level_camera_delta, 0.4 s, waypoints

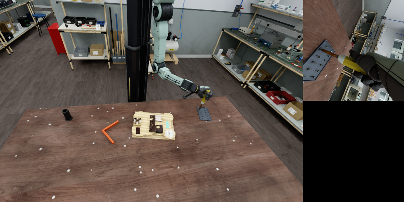R 535 685 776, 73 40 -55, 56 10 82, 0, tips 79 115 95, 28 43 89, 7 39 70, -15 37 60. Base. Camera 1592, 6 68 73, 100 -9 0

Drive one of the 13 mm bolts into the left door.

R500504501500500500500t500499501i500501497m499503498r499505498 B500500500
